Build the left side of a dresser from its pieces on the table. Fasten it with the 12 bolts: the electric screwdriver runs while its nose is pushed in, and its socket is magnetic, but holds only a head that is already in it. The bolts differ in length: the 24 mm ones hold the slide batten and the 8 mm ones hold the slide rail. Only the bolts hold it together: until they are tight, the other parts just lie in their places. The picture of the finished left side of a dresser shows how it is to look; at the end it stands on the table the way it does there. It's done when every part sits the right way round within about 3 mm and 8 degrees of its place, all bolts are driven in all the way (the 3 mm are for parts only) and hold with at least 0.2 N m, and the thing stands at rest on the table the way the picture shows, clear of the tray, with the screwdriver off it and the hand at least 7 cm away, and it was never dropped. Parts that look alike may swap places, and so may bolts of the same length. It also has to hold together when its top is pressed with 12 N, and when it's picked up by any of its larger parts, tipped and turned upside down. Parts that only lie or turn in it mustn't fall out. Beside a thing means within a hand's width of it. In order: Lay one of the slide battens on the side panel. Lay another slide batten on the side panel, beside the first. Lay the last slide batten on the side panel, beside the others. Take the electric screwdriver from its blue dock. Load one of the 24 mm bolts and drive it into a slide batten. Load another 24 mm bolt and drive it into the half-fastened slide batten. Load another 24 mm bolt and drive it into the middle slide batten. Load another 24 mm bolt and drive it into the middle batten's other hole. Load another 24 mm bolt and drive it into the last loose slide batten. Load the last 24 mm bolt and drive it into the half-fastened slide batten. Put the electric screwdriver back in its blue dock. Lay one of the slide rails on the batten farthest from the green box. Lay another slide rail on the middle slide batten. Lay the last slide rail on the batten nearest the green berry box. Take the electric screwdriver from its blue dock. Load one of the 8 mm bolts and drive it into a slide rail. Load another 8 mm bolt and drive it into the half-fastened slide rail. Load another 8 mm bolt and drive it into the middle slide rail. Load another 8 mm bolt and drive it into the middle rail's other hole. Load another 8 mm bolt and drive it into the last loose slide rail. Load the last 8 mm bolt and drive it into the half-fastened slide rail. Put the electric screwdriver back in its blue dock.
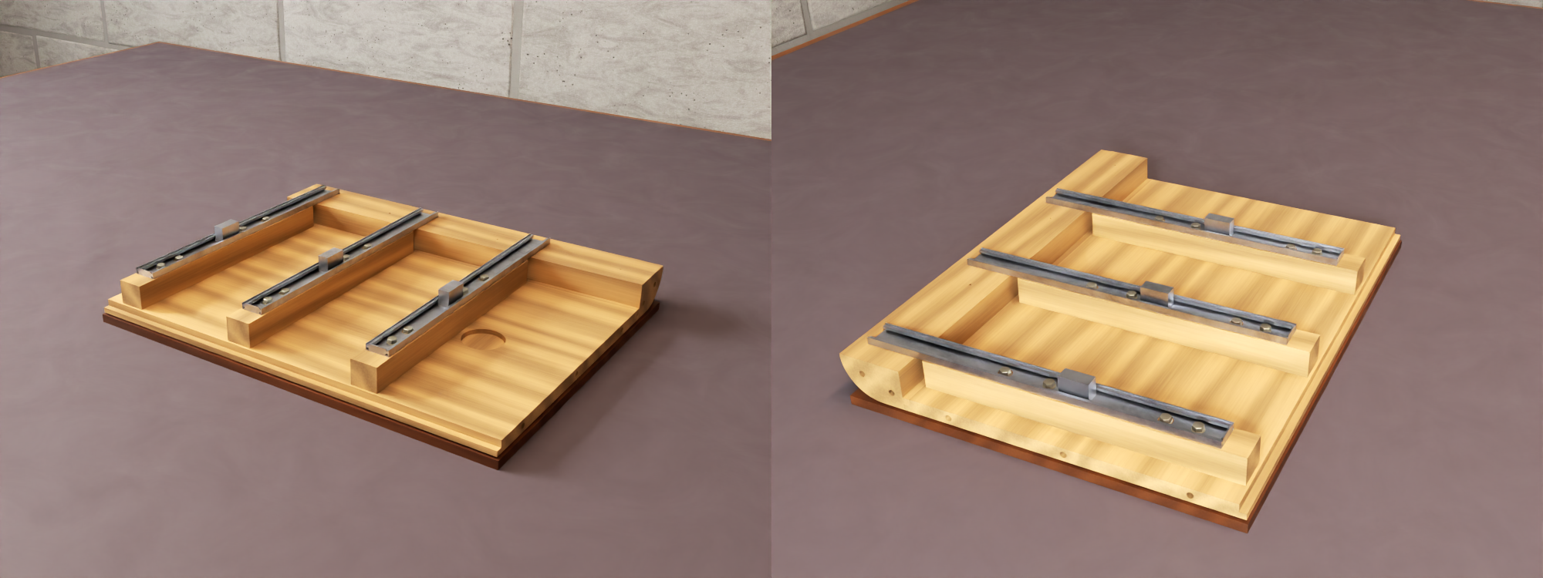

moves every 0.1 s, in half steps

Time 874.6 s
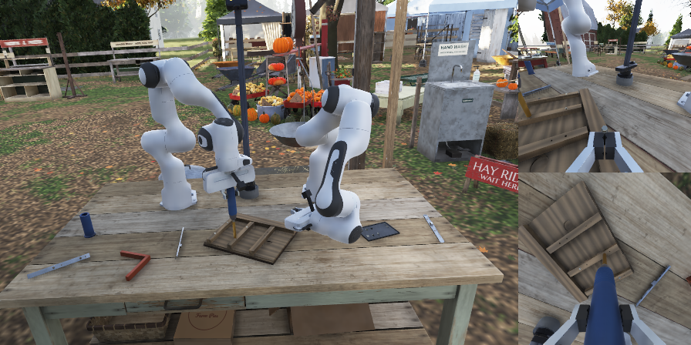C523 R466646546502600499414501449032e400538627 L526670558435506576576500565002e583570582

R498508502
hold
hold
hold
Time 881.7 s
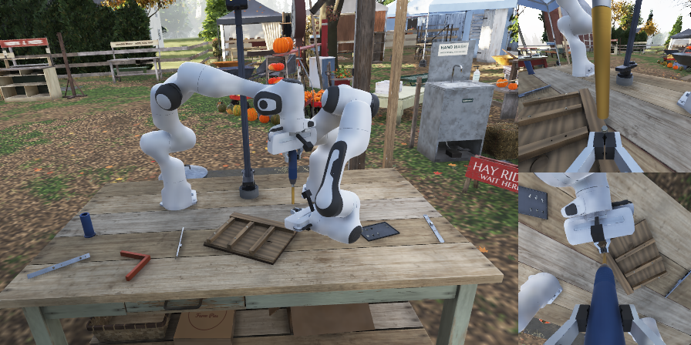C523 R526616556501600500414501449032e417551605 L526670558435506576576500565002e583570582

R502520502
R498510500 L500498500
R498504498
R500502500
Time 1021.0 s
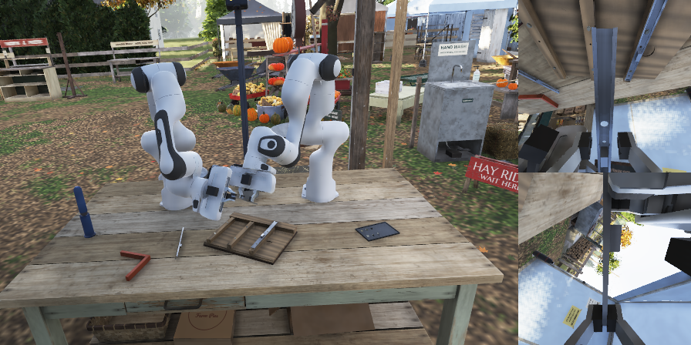C523 R471640534590505456528418549004e396540617 L480654553474583450590503457028e555539625

hold
hold
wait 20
L500500500500500500482
hold
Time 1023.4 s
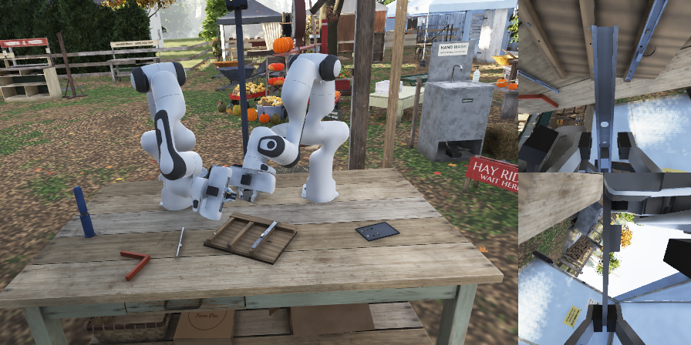C523 R471640534590505456528418549004e396540617 L480654553474583450590503457028e555539624

hold
hold
hold
hold
L500500500500500500493
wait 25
R500500500500500500518
hold
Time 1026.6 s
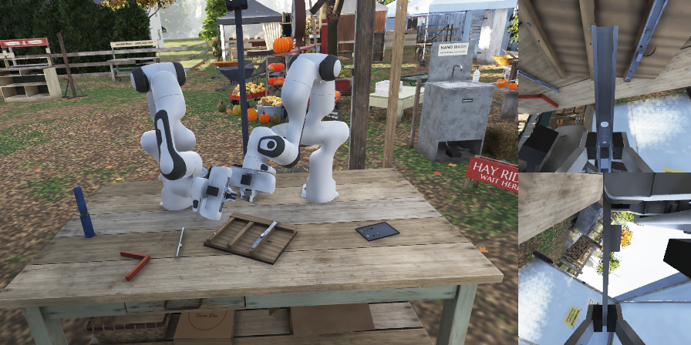C523 R471640534590505456528418549004e396540617 L480654553474583450590503457015e555539624

hold
hold
hold
hold
R498500500
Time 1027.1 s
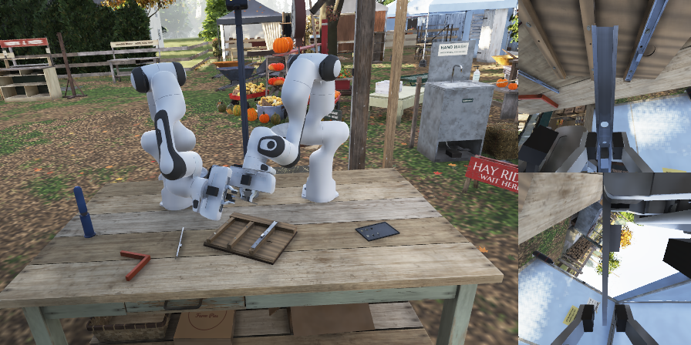C523 R471640534590505456528418549022e396540617 L480654553474583451590503457015e555539624

R485498506
R468498515
R445498524498500504500
R428496532493498507500
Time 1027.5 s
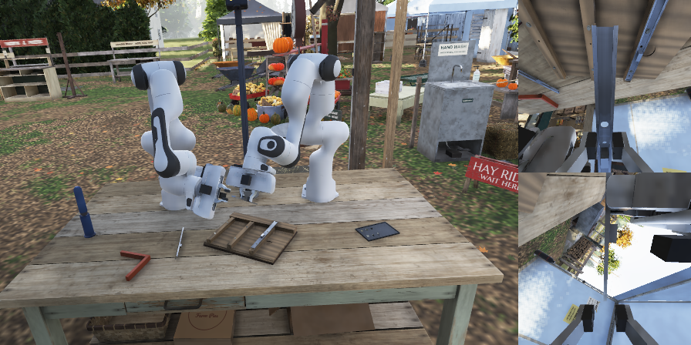C523 R465639537590505456529418549022e395539621 L480654553474583451590503457015e555539624

R426498530480496520500
R437502521468494537500
R449502510461492546500
R453502503458490548500e511494549
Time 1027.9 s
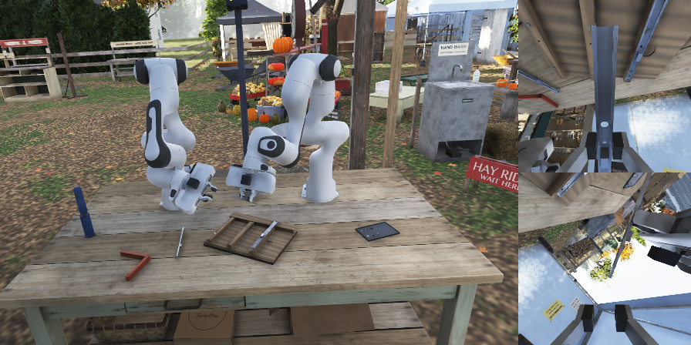C523 R450639541588519457546443568022e394536633 L480654553474583451590503457015e555539624

R456502497458488548500 L503490506
R460502496460486548500 L508482515
R466502494465484542500 L508502517509502493500
R472502495470484537500 L508536515522502486500
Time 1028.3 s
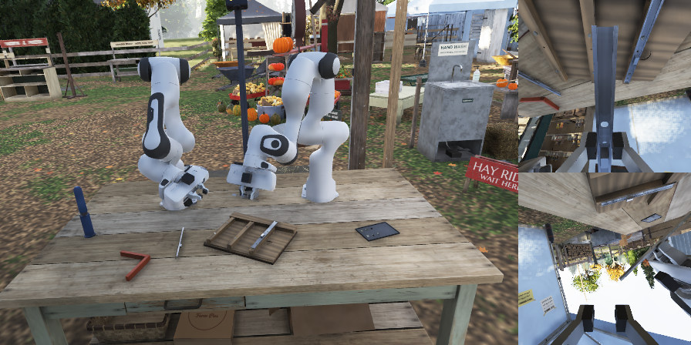C523 R441640540584535459549481585022e396536640 L481655556477586455590502456015e555538628

R475504493472484535500 L507556513528502483500
R477502493472484533500 L505556511530502481500e503514452
R477502493474484531500 L505560511537502478500
R475502493474482533500 L505562511539502478500
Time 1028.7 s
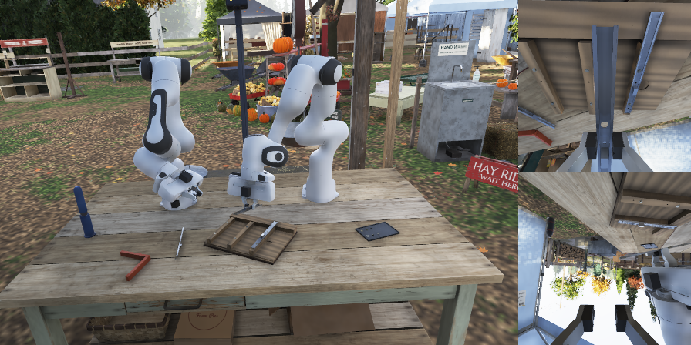C523 R436640539579546460539511591022e397536643 L482667558489597478589500455015e556541618

R473502491471476539500 L503570512541502478500
R471502491469472541500 L503568510534502480500
R469502490469468543500 L501554506521502488500
R469504490469466543500 L500534502
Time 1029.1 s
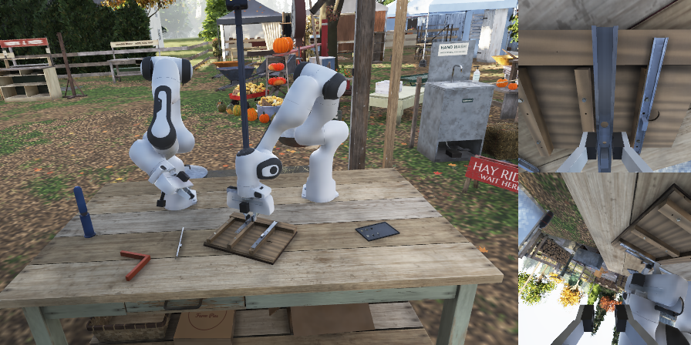C523 R430641537571561465510540591022e398536644 L483680560501600499589499453015e557550601

R471504491471464541500 L502516500502500500500
R471504491473462539500 L500502500500500500500
R471502491473462539500
R469502490473460539500
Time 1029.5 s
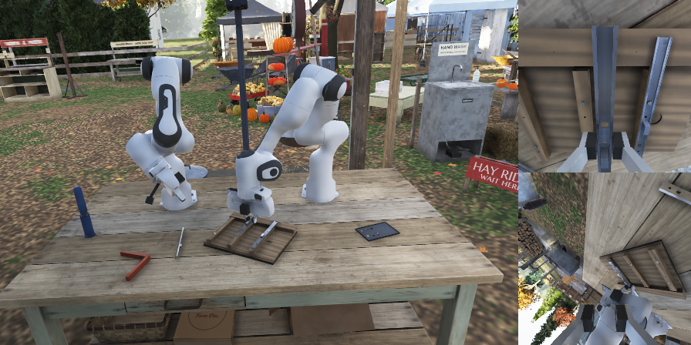C523 R423641535561573470471556578022e398536644 L483681560501600499589499454015e557551600

R471502491478458538500
R469502490480456536500
R469504490480454536500
R467504490482454536500
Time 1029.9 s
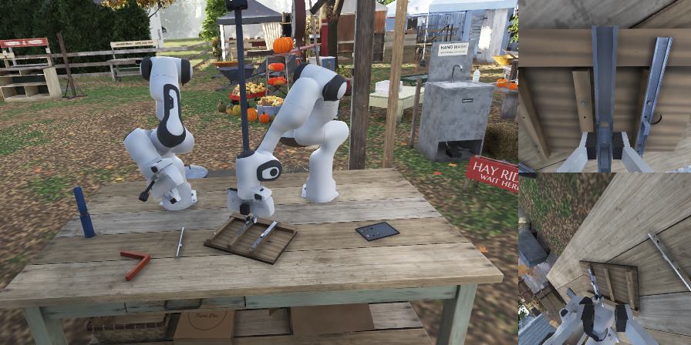C523 R416642533548584476433553552022e398536643 L483681560501600499589499454015e557551600

R469502490484452534500
R469500490486450533500
R467502490488450531500
R467504490490448531500
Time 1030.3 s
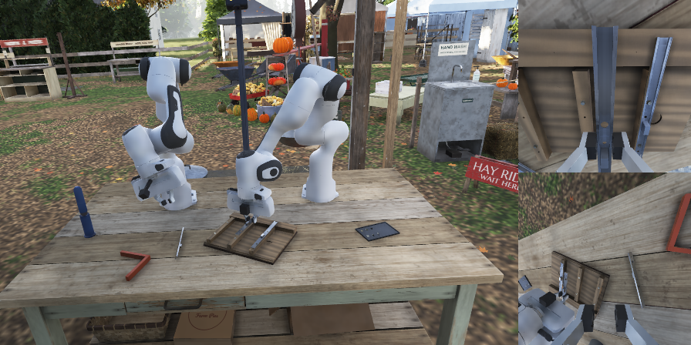C523 R409642531534592483409537516022e397536641 L483681560501600499589499454015e557551600

R465502490492448531500
R463502490495446530500
R461502488499446528500
R459502487501446526500
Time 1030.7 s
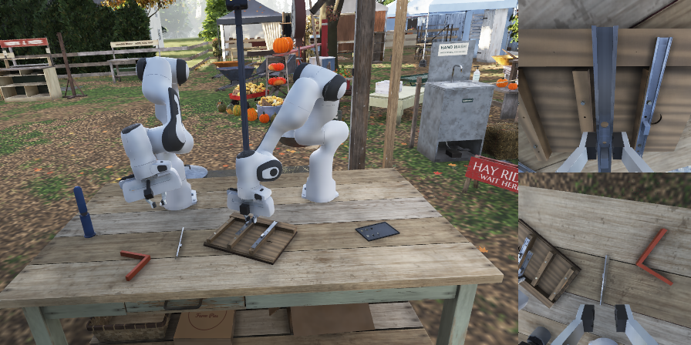C523 R402643528519598492404516476022e395536637 L483681560501600499589499454015e557551600

R457500487501444524500
R455502487503446523500
R453502487506450521500
R455502487506460517500
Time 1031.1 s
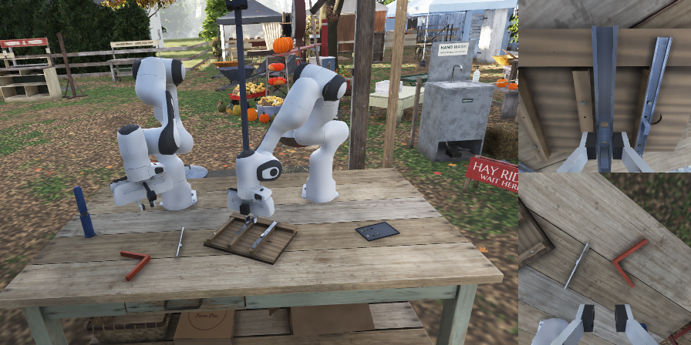C523 R393643526506600498418504444022e392536632 L483681560501600499589499454015e557551600

R461500488503478510500
R473500491502490504500
R486500496500498502500
hold
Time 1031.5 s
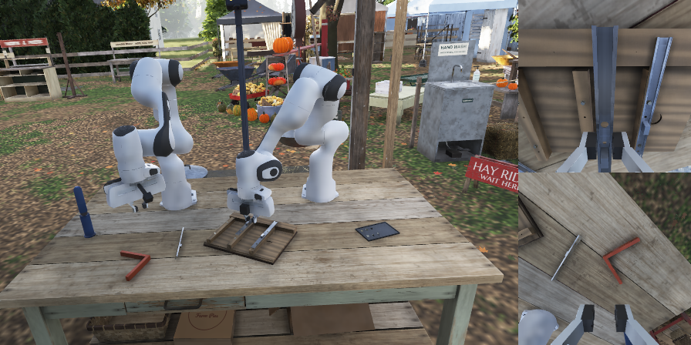C523 R387643524501600500424501435022e390536629 L483681560501600499589499454015e557551600

R500500500
hold
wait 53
L491506505
L479514510
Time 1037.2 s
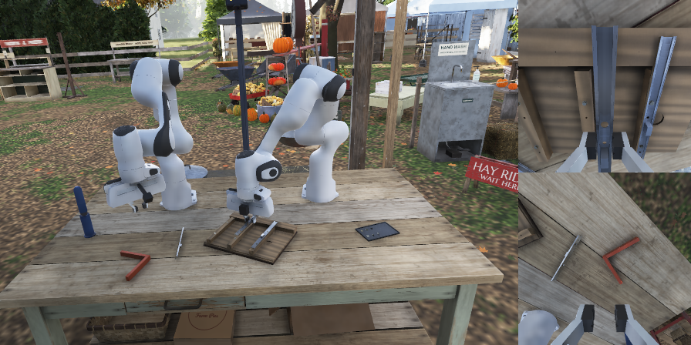C523 R387643524501600500424501435022e390536629 L481682560501600500589499454015e556551599

L472520515
L470522515500500502500
L477522511
L487522509
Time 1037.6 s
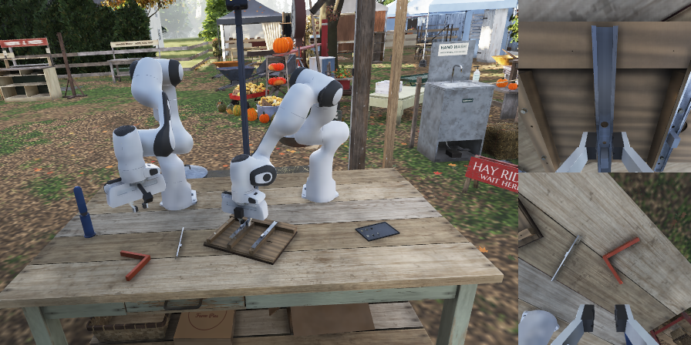C523 R387643524501600500424501435022e390536629 L476687563500600500589500454015e552555596

L496520504
L498514500
L500510500
L500506500
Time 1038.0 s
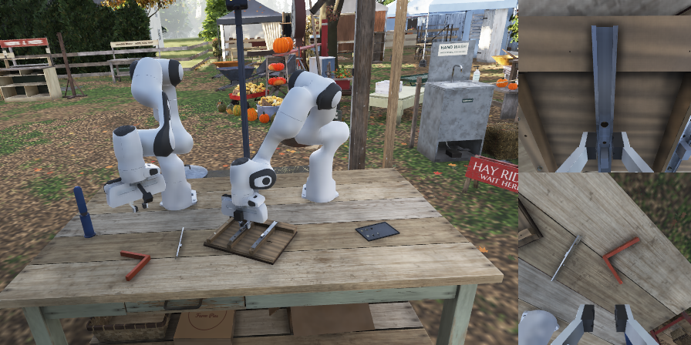C523 R387643524501600500424501435022e390536629 L476690563500600500589500454015e551557594

L500504500
L500504500
hold
L500502500
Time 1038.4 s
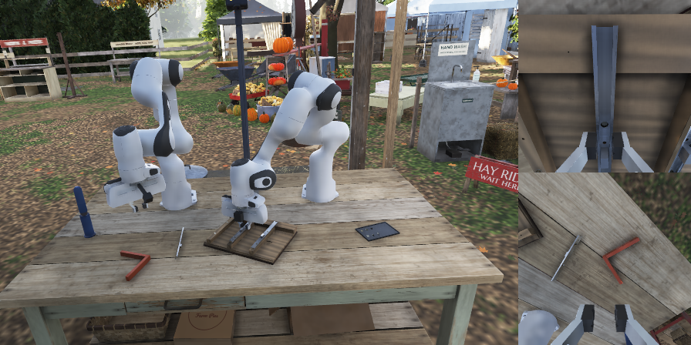C523 R387643524501600500424501435022e390536629 L476691563500600500589500454015e550557593

L500502500
hold
L500502500
L500504500
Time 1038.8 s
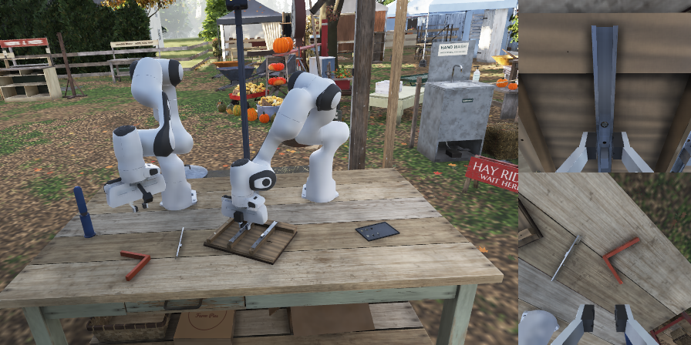C523 R387643524501600500424501435022e390536629 L476691563500600500589500454015e550558593

hold
L500502500
L500502500
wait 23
L500502500
hold
L500504498
hold
hold
hold
hold
hold
hold
hold
hold
hold
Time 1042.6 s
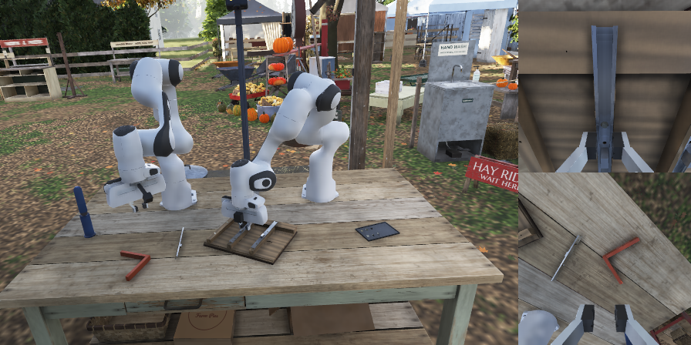C523 R387643524501600500424501435022e390536629 L476692563500600500589500454015e550558593

hold
hold
hold
hold
hold
hold
hold
hold
hold
hold
hold
hold
hold
hold
hold
hold
hold
hold
hold
hold
hold
hold
L500504498
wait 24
L500504498500500500514
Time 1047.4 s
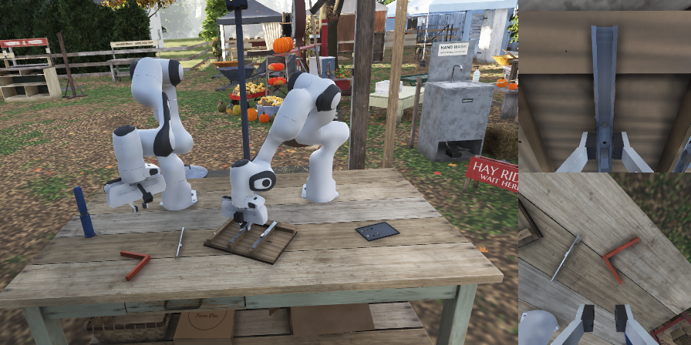C523 R387643524501600500424501435022e390536629 L476692563500600500589500454015e550558593

R506510501500490500500 L500504498500500500513
R514522504500476500500
R519534506500460500500 L500500500
R523540507500446500514
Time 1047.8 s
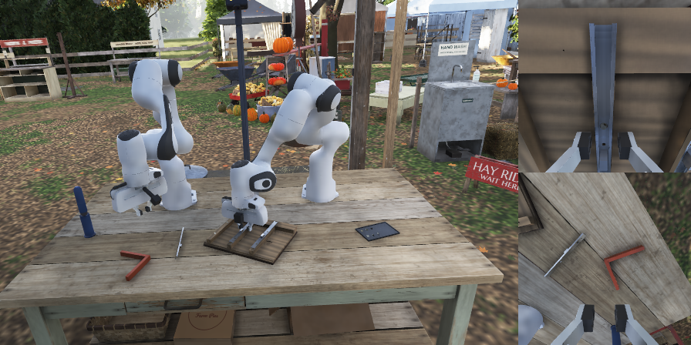C523 R390648524501600500440501420022e390537628 L476692563500600500589500454028e550558592

R524540505500438500500
R522538504500436500500
R521534506500436500500 L500490500
R521534506500438500500 L500476500
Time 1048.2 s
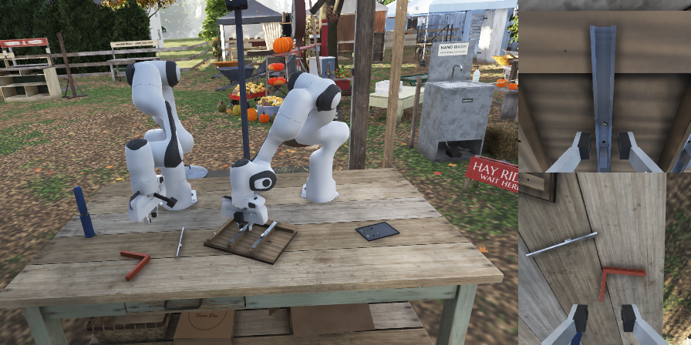C523 R395656526500600501484501401036e388538623 L476691563500600500589500454028e550558593

R520530504500438500500 L503452492504504500500
R518530504500436500500 L510432483508508501500
R518530504500436500500 L518420468516518500500e555476516
R517532506500438500500 L523418454526530501500
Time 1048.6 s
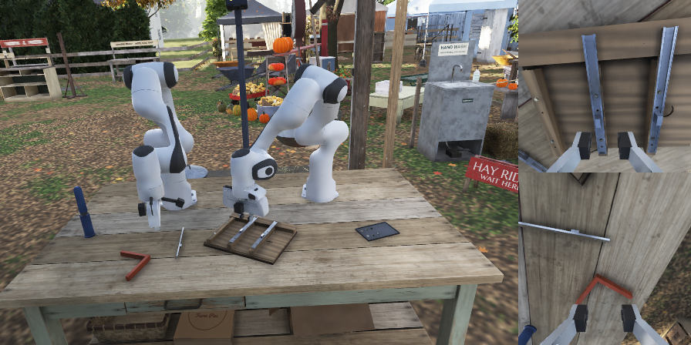C523 R399663527499600501532501405036e387539619 L478677558500600507583504445028e557552597

R518530504500438500500e484508478 L529420439536538504500
R518528504500436500500 L533424435542542507500
R518528504500436498500 L536430434543544509500
R520530504500438498500 L531432435543544515500
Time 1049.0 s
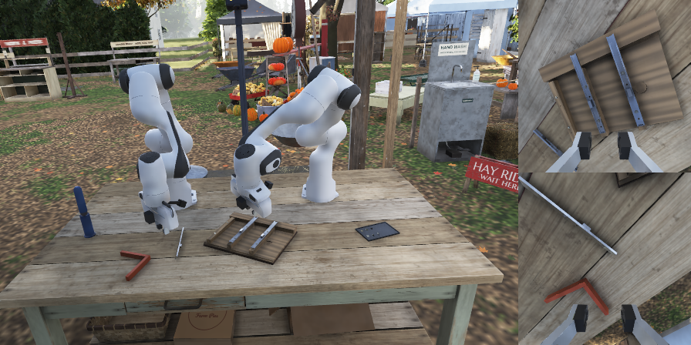C523 R403668528499600501568501427036e384541614 L484663547501595531565523427028e569556592

R520534504500438500500 L533432435544542519500
R520534504500438500500 L538432434544540523500
R520536504500438500500 L540432434541536525500
R520538504500438498500 L539434436539530525500
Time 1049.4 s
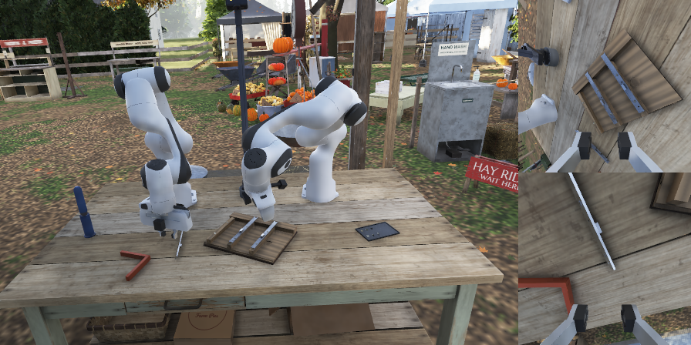C523 R407675529499600500594501466036e381544607 L492648533499582557535554423028e574567582

R519542506500440498500 L539442444532524520500
R515546506500446500500 L533456453523518513500
R512544503500462500500 L523476474513510508500
R506538503500480500500 L515498496508504503500
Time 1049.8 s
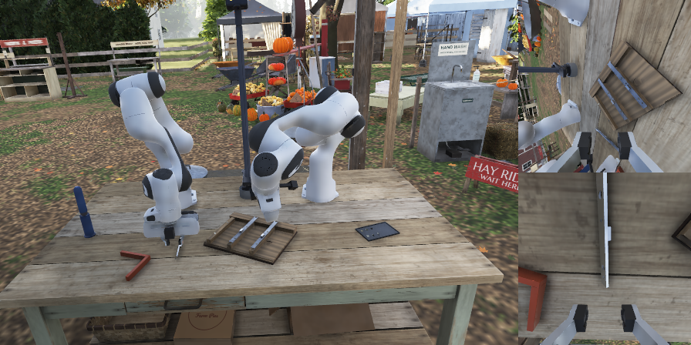C523 R410685530499600500600501507036e377549599 L499638524498571571517570431028e572577576

R502522500498492498500
L502502502
R498502500500502500500 L502500500
hold
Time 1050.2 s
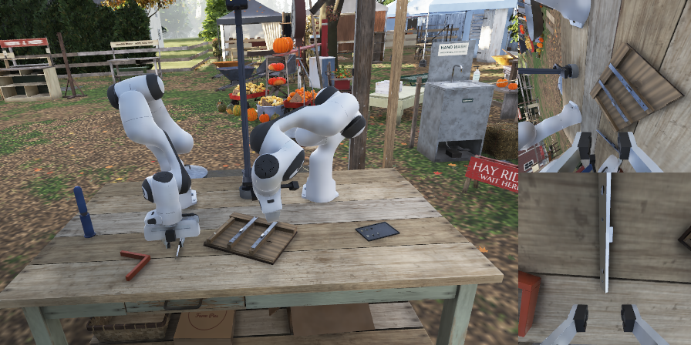C523 R410688530499600500600501509036e377551597 L500639524498570571517570431028e572577576

R500500500
hold
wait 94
R500508498500500500493
R498526496
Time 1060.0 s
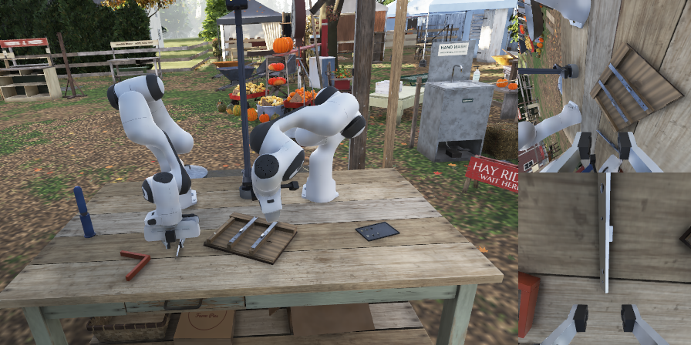C523 R410689529499600500600501508032e377551596 L500639524498570571517570431028e572577576

R498542496500500500492
R500542498
R500532498
R500524498
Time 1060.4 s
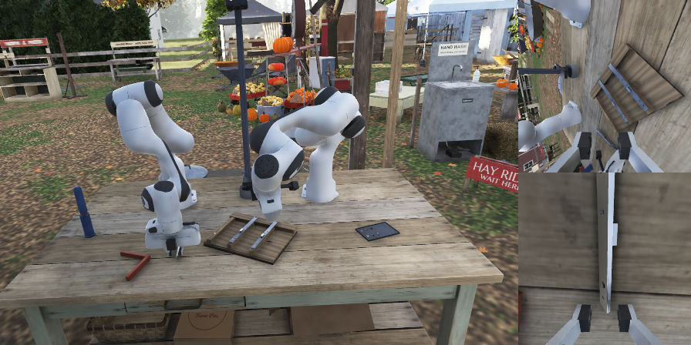C523 R410697529499600500600501508028e376556590 L500639524498570571517570431028e572577576

R500518500
R500510500
R500506500
hold
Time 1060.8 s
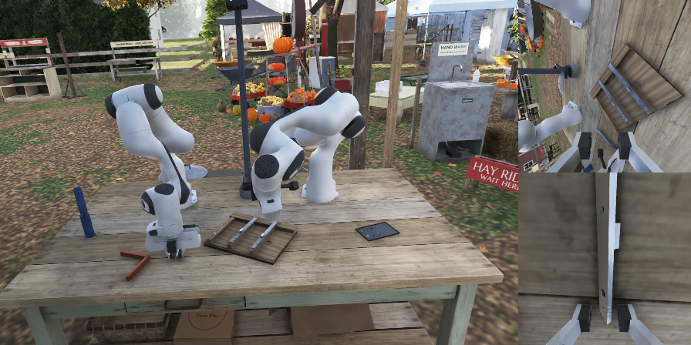C523 R410699529499600500600501508028e376558588 L500639524498570571517570431028e572577576

R500502500
hold
R500502500500500500472
hold
hold
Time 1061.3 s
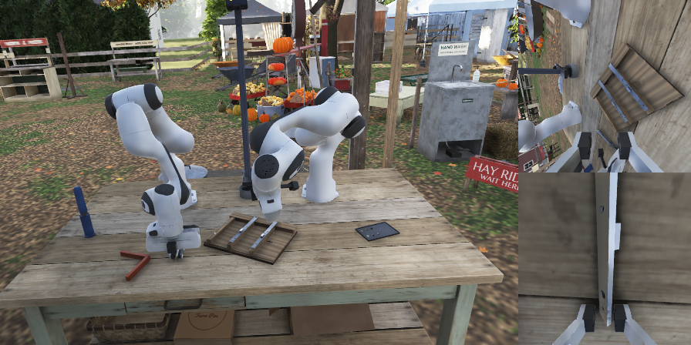C523 R410699529499600500600501508020e376559588 L500639524498570571517570431028e572577576

hold
hold
hold
hold
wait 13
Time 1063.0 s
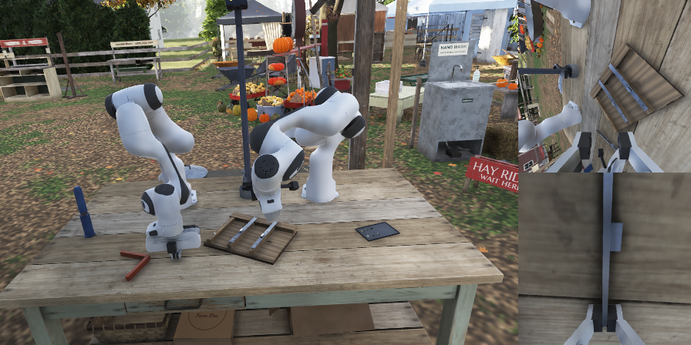C523 R410699529499600500600501508004e376558588 L500639524498570571517570431028e572577576

R500496500
R502486500
R504472500500504500500
R516452498500516500500
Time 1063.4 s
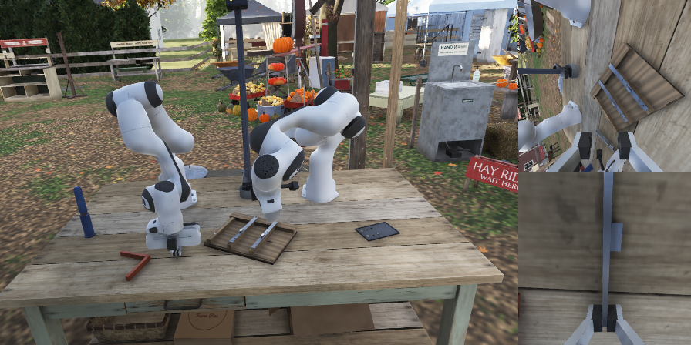C523 R411696529499600500600501507004e377557590 L500639524498570571517570431028e572577576

R529438493500532502500
R547436491500546504500
R560444489497554506500
R562450489489556505500
